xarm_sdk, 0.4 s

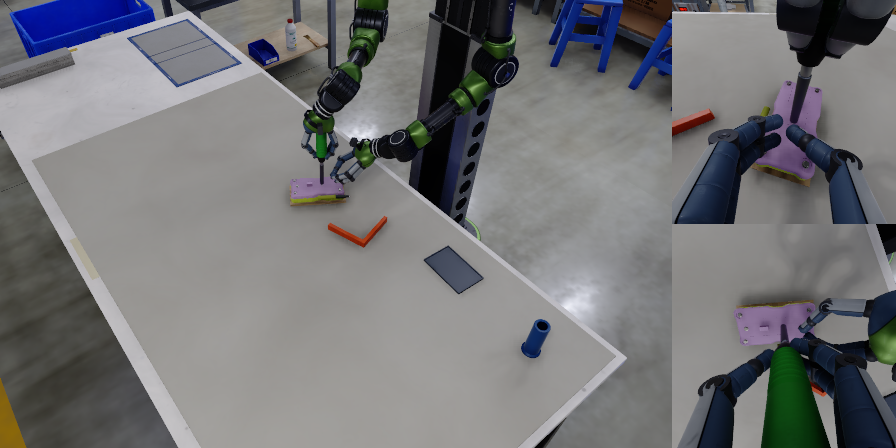R 490 13 933, -2 1 -100, -86 52 2, 16, tips 0 -17 145, 12 15 146, -12 17 146. L 455 43 845, 78 -28 -56, -34 -94 0, 4, tips 0 11 145, 12 -10 146, -12 -10 146. Base. Camera 1246 1074 1995, -42 -55 -73, -79 61 0
right.set_servo_cartesian([490.2, 13.0, 932.7, 178.8, 0.2, -121.1])
right.set_gripper_position(105)
right.move_thumb(0.0, -16.7, 145.3)
right.move_index(11.5, 15.2, 146.1)
right.move_middle(-11.5, 16.7, 146.2)
left.set_servo_cartesian([455.1, 42.9, 845.3, 179.8, -56.2, -19.5])
left.set_gripper_position(24)
left.move_thumb(0.0, 10.9, 145.5)
left.move_index(11.5, -9.7, 146.2)
left.move_middle(-11.5, -9.8, 146.3)
base.move(0.0, 0.0, 0.0)

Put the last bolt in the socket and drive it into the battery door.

right.set_servo_cartesian([488.8, 12.5, 922.1, 178.7, 0.2, -121.1])
right.set_gripper_position(6)
right.move_thumb(0.0, 4.4, 136.2)
right.move_index(11.5, 2.2, 141.1)
right.move_middle(-11.5, -5.2, 136.2)
left.set_servo_cartesian([454.8, 42.8, 845.5, 179.8, -56.1, -19.5])
left.set_gripper_position(25)
left.move_thumb(0.0, 11.0, 145.4)
left.move_index(11.5, -9.8, 146.1)
left.move_middle(-11.5, -9.9, 146.3)
base.move(0.0, -0.1, 0.0)
